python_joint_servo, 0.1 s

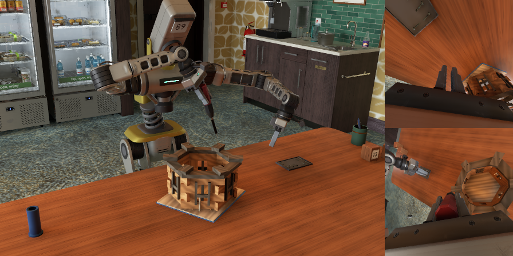R joints 110 34 -80 111 -75 72 -129, 396 3 384, 22 49 -85, 55 -78 -31, 30. L joints 64 71 -69 92 103 -83 58, 420 343 135, -6 -36 -93, 65 -72 23, 12. Torso joints 402. Base. Camera 1688 -857 827, -80 49 -34, 52 85 1
right.servo_j([1.924, 0.587, -1.395, 1.937, -1.307, 1.258, -2.245])
right.gripper.move(0.030)
left.servo_j([1.115, 1.236, -1.206, 1.609, 1.792, -1.450, 1.018])
left.gripper.move(0.012)
torso.move(0.402)
base.move(0.000, 0.000, 0.000)

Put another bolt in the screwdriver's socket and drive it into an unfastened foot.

right.servo_j([2.050, 0.583, -1.412, 1.945, -1.222, 1.387, -2.232])
right.gripper.move(0.000)
left.servo_j([1.114, 1.274, -1.237, 1.634, 1.706, -1.437, 0.784])
torso.move(0.394)
